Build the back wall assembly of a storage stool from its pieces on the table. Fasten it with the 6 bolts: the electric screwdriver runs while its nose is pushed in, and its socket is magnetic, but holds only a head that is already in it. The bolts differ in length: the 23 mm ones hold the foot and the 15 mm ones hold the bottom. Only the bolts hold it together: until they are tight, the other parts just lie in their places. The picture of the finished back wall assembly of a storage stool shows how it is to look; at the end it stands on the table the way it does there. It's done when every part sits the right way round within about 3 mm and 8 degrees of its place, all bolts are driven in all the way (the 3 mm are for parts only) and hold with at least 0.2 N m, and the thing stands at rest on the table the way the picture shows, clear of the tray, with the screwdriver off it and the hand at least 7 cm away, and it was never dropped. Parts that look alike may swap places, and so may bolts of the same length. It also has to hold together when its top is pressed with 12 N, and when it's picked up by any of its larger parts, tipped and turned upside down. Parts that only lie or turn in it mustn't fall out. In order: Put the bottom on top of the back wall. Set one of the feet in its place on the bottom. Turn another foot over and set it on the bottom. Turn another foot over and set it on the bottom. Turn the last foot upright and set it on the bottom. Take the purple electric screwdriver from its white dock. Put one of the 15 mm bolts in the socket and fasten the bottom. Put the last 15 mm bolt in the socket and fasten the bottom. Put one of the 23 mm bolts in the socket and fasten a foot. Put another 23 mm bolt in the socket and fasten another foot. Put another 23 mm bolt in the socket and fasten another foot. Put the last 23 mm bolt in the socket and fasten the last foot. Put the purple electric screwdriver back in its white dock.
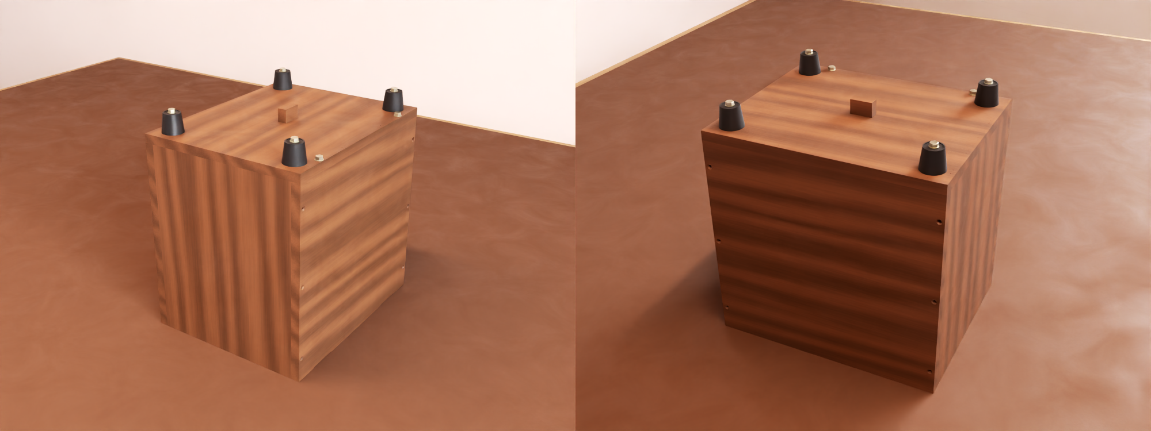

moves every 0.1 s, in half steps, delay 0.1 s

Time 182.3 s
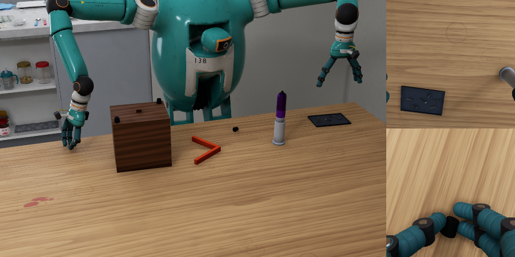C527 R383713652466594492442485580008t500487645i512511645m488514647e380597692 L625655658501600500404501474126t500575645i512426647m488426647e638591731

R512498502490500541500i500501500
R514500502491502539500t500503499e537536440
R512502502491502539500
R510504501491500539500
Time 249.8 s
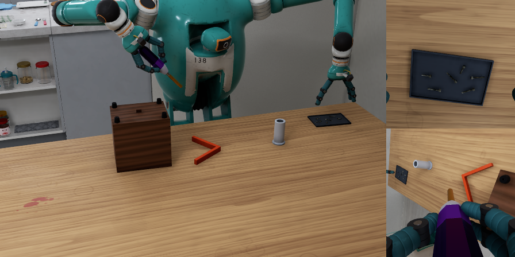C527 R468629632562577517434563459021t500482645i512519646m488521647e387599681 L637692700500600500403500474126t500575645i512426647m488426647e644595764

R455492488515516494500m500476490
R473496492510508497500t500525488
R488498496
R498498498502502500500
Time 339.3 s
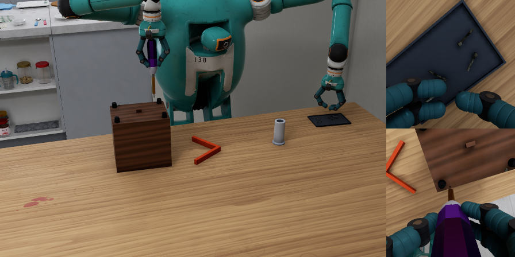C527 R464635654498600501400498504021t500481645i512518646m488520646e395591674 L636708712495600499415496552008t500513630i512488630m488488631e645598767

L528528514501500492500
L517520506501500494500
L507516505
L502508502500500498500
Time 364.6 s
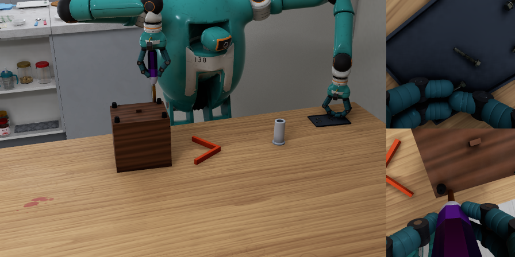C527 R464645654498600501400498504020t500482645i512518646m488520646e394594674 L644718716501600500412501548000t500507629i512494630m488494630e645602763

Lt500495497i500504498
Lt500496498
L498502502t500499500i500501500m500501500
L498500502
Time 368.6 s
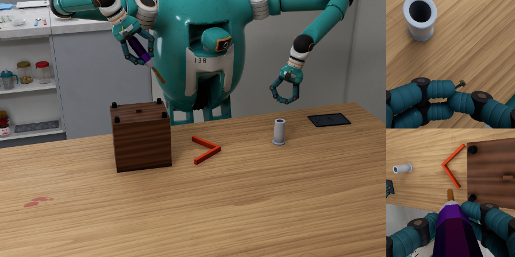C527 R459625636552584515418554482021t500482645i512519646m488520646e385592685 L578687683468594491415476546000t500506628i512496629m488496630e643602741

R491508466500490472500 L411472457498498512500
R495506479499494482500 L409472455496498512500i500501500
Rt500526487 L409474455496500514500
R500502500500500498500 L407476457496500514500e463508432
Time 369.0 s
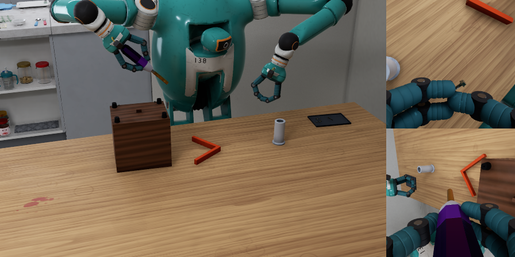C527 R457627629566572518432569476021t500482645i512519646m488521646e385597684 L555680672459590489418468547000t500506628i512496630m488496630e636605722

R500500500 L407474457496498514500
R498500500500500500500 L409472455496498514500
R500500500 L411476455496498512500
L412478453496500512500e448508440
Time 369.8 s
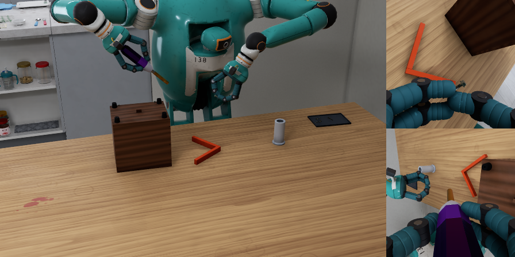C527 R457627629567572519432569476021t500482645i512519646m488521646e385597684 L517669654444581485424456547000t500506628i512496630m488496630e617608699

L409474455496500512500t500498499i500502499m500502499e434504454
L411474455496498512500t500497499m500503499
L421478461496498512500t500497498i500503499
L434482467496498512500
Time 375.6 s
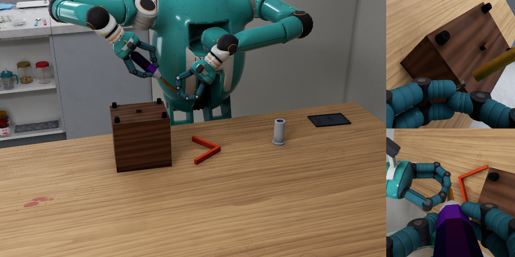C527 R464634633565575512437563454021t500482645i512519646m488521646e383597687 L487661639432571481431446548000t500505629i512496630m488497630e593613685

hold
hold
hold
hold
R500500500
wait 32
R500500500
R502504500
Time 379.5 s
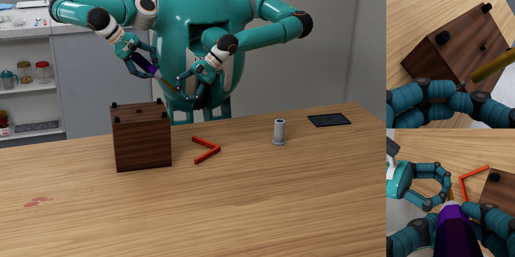C527 R464634633566574513437563454021t500482645i512519646m488521646e383597687 L487661639432571481431446548000t500505629i512496630m488497630e593613685

R504504503
R504504503
R504502501m500476490
R504502501
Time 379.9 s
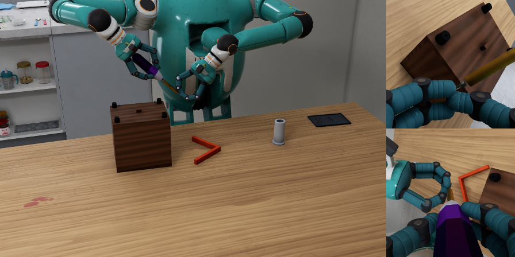C527 R465636634565575513437563454021t500482645i512519646m488521646e383598687 L487661639432571481431446548000t500505629i512496630m488497630e593613685

R502502502
hold
R500500500494494499500 L500498500t500497499
R500500500486486498500
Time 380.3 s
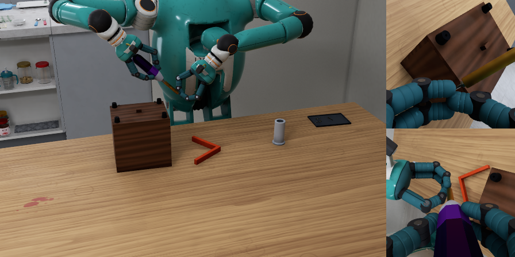C527 R465636634566574513438563453021t500482645i512519646m488521646e383598687 L487661639432571481431446548000t500505629i512496630m488497630e593613685

R500500500482482498500
R500498502480480497500
R500498502492492499500 Lt500498499m500502499
R500498500512512502500
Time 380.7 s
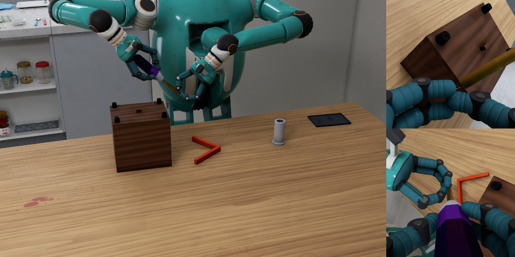C527 R465636634565575512446557438021t500482645i512519646m488521646e383598687 L487661638432571481431446548000t500504629i512496630m488497630e593612685

R500500498524524503500
R500500498527528506500
R500500500527528506500
R502498500525528506500
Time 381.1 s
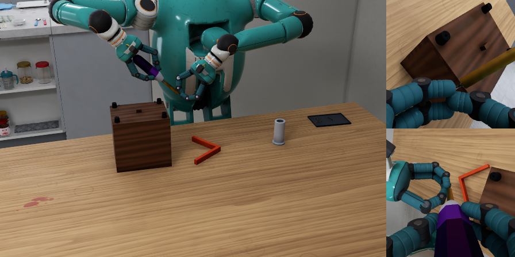C527 R465637634565574513435564460021t500482645i512519646m488521646e383598686 L487661638432571481431446548000t500505629i512496630m488497630e593613685

R502498500520520505500
R500498500512512502500
R498498500504504501500
R498498500496498499500
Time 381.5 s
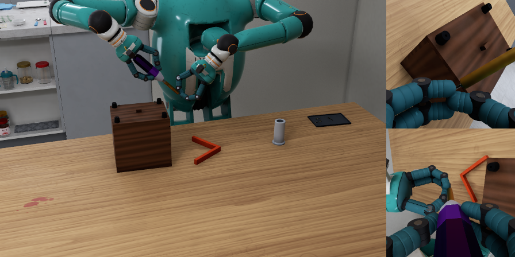C527 R465636634566574514429567477021t500482645i512519646m488521646e383598686 L487661638432571481431446548000t500505629i512496630m488497630e593613685

R498496500496496499500
hold
Li500502499
hold
hold
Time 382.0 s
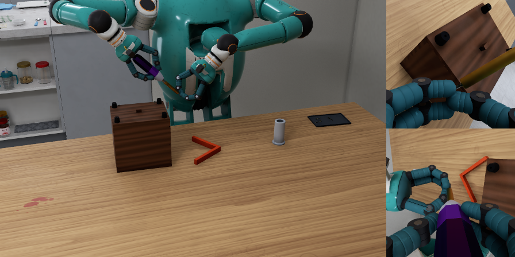C527 R465636634566574514430567474021t500482645i512519646m488521646e383598686 L487661638432571481431446548000t500505629i512496631m488497630e593612685

hold
hold
hold
hold
hold
hold
Rt500525488
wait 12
L500502502t500498499m500501499
Lt500501499i500498499m500498499
Lt500505500i500495500m500495500
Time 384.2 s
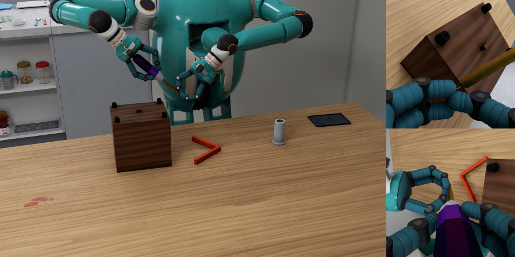C527 R465636634566574514430567474021t500482645i512519646m488520646e383598686 L487661639432571481431446548000t500505629i512496630m488496630e593612685

Lt500506500i500493500m500494500
Lt500506501m500495501
hold
Lt500501500
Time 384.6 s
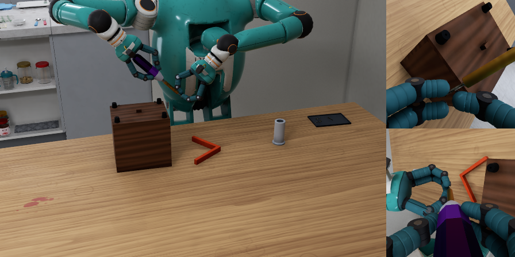C527 R465636634566574514430567474021t500482645i512519646m488521646e383598686 L487661639432571481431446548004t500511630i512490630m488490630e593613685

hold
Lt500503500i500497500m500496500
hold
Lt500503500i500497500
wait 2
L502498500
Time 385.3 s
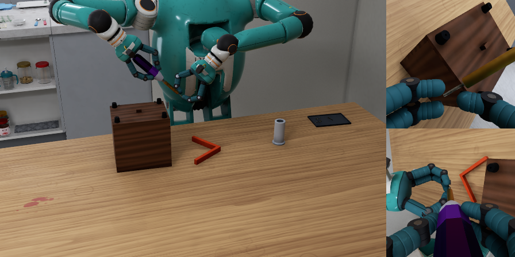C527 R465636634566574514430567474021t500482645i512519646m488521646e383598686 L487661639432571481431446548011t500515629i512486631m488486631e593613685

L504498501
R498498500 L508500503
R496494499 L515502506
R490488499500500502500 L525504508502498498500
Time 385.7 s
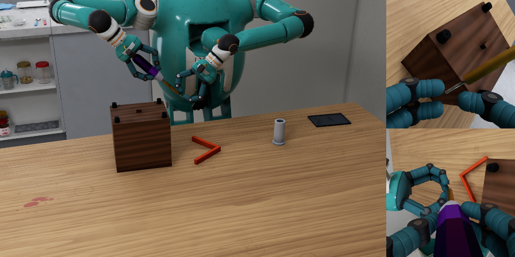C527 R465636633566574514430567474021t500482645i512519646m488521646e383598686 L488661639432571481431446548012t500515629i512486631m488486631e593612685

R491482495497500508500 L536506515503498496500t500498500i500501500m500501500
R495476489496500516500 L549512525505498493500t500496499i500502499m500502499
R504474486496500528500e525490467 L564518533507496491500t500494497i500504498m500504498
R517476480495500540500 L575522541508496489500t500500501i500501500m500501500e556482530
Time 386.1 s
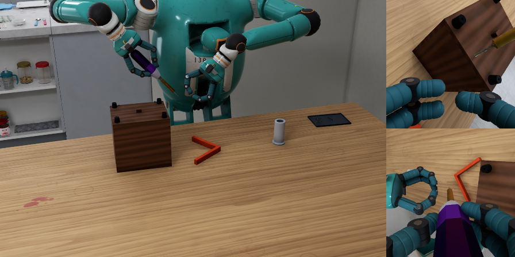C527 R463632632559580512425560473021t500482645i512519646m488521646e384597685 L497663643435574482428448545008t500512629i512487630m488487630e600612688

R530480476491498547500 L582526546508496487500t500502501
R538480473489500551500 L589524545508496487500
R540488473491500553500 L590530547510494487500
R538492477491500551500 L590526549510494487500
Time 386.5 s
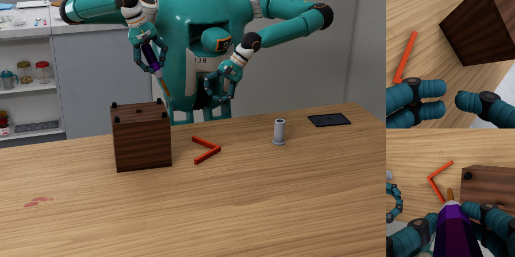C527 R469629626527596507409528470021t500482645i512519646m488520646e397595671 L516669653443580484422452540008t500513629i512488630m488488630e613608696

R530498484492500543500e575476456 L590526549508494487500
R519504491494500531500e554472475 L588528551508494487500
R511504495495500522500 L586528548508496487500
R504502499 L586530546508496487500e543486556
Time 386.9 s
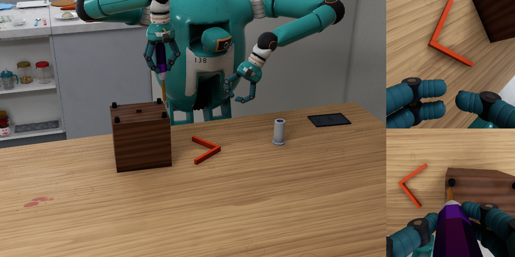C527 R474629623498600502405499470021t500482645i512519646m488520646e413590660 L536675664451586486416458533008t500513629i512488630m488488630e626606707

R500502498499500504500 L588534547508494487500
L588530549508494487500
L588530551508494487500
L588528549506494487500
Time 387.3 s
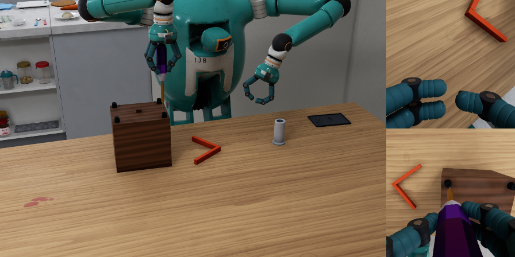C527 R474630623495600502405496470021t500482645i512519646m488520646e415590659 L556682674460591489411464527008t500513629i512488630m488488630e635604721

L588530549506494487500e527486564
Re498494502 L588532549508494487500
L588532549508494487500
L590532549506492487500
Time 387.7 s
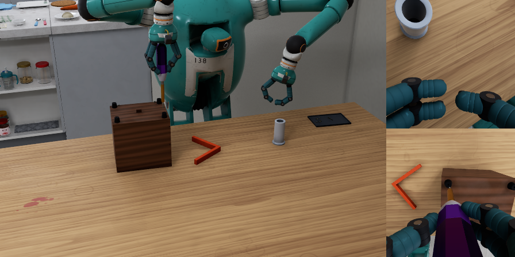C527 R474630623495600502405496469021t500482645i512519646m488520646e415589659 L576689685470595492406472521008t500513629i512488630m488488630e641602735

L588534549506492487500
L588536549506494485500
L586536546506494485500
L585536544506494487500
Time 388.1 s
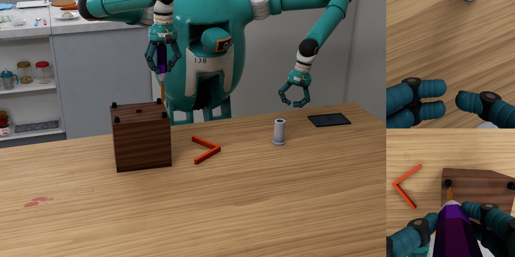C527 R474630623495600502405496469021t500482645i512519646m488520646e415589660 L596696696480598495403481515008t500513629i512488630m488488630e644601749

L584536546504492486500
L584538546504492486500
L579538543504494486500e499494524
L569540538504494486500
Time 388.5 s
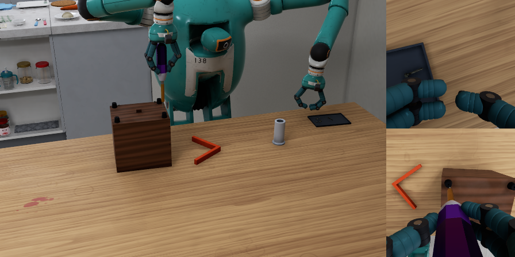C527 R474630623495600502405496469021t500482645i512519646m488520646e415589660 L614705706490599497401490509008t500513629i512488630m488488630e645600759

L555536526504494486500
R502502500500500500500 L535536521506494489500
L521526511503496492500
L509518505501498496500
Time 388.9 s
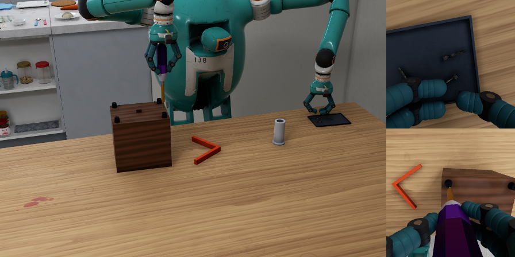C527 R474630623495600502405496469021t500482645i512519646m488520646e415589660 L625713711499600500400499505008t500513629i512488630m488488630e645601760

L504510503
hold
Ri500478491
hold
hold
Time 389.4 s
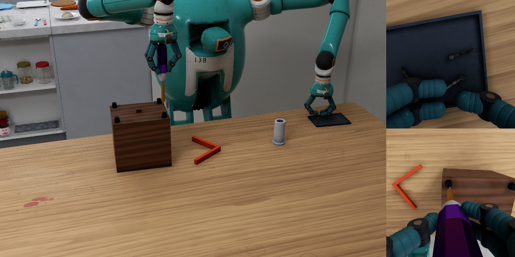C527 R474630623495600502405496469021t500482645i512519646m488520646e415589660 L626714712500600500400500504008t500513629i512488630m488488630e645602760

hold
hold
L500502500
hold
L500500500
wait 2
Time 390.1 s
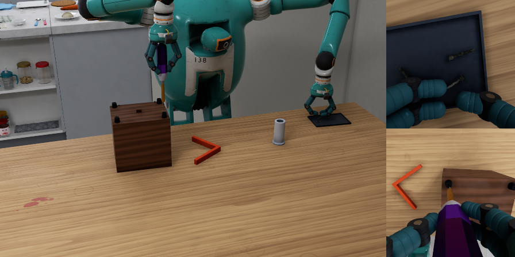C527 R474630623495600502405496469021t500482645i512519646m488520646e415589660 L626715712500600500400500504008t500513629i512488630m488488630e645602759

hold
hold
hold
hold
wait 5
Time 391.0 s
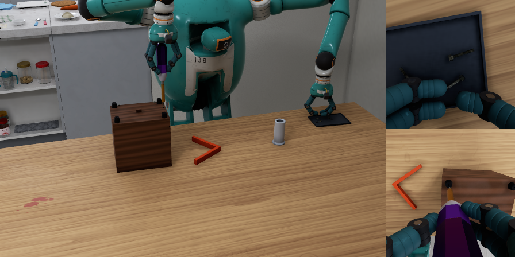C527 R474630623495600502405496469021t500482645i512519646m488520646e415589660 L626714712500600500400500504008t500513629i512488630m488488630e645602759

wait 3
R500500498 L498502500
R503502496 L498506500500498498500
R504506499 L498512502
R502508500 L498514502500498500500
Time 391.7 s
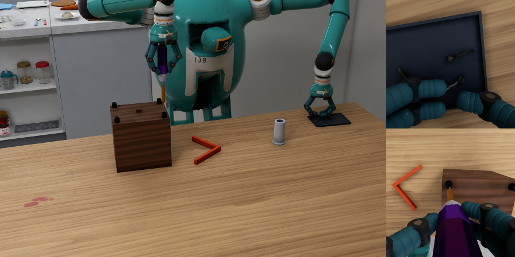C527 R474630622495600502405496469021t500482645i512519646m488520646e415589660 L625715712501600500400501504008t500513629i512488630m488488630e645602759

R500508500 L500514500
R498508500 L502512500t500497500i500503500m500503500
R500508502 Lt500495500i500505500m500505500
R500506502 L500504502
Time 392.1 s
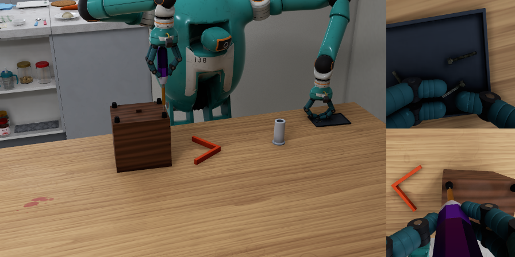C527 R474633622495600502405496469021t500482645i512519646m488520646e415590659 L626718712500600500400500503006t500512629i512489630m488489630e646604758

R500504500 Lt500496500i500505500m500505500
R500504500 Lt500497501i500504501m500504501
R502504500 Lt500499501i500501501m500500501
R502502500 Lt500499500i500501500m500501500
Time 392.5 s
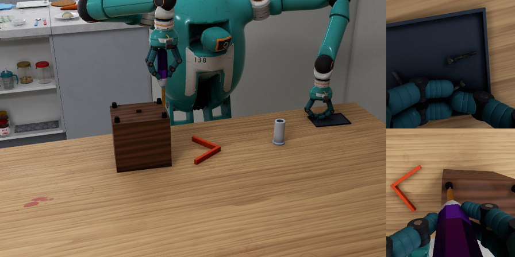C527 R474634622495600501405496469021t500482645i512519646m488520646e415590659 L625718712501600500400501503000t500507629i512495630m488495630e646604758

Lt500497498i500503499m500503499
Lt500496497i500504498m500504498
hold
Lt500498500i500501500m500501500
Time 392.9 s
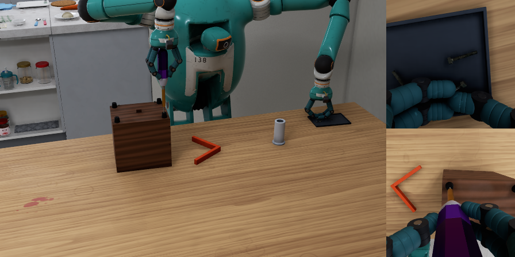C527 R474634622495600501405496470021t500482645i512519646m488520646e415590659 L626718712501600500400501503000t500506628i512496629m488496629e646604758

L500496500t500499500
L500488500
L500482498t500498499i500502499m500502499
L498482498
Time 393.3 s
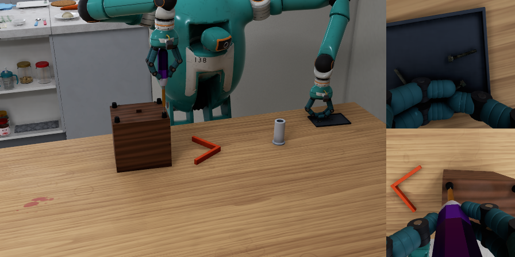C527 R475634622495600501405496469021t500482645i512519646m488520646e415590659 L626717712500600500400500503000t500506629i512496630m488496630e646604758

L498486500
L500492500
hold
hold
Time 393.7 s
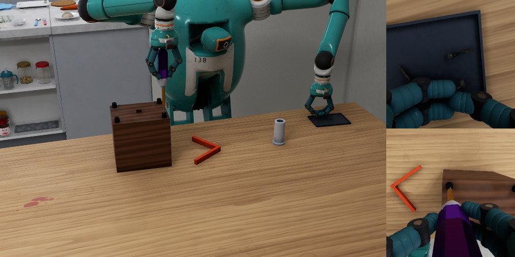C527 R475634622495600501405496469021t500482645i512519646m488520646e415590659 L625714712501600500400500503000t500506629i512496630m488497630e645602760

hold
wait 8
R500498498
R500494498
R500492500
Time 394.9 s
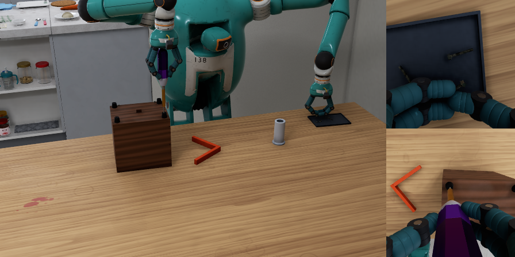C527 R474634622495600502405496469021t500482645i512519646m488520646e415590659 L625714712500600500400500503000t500506629i512496630m488497630e645602760

hold
hold
hold
R500502500
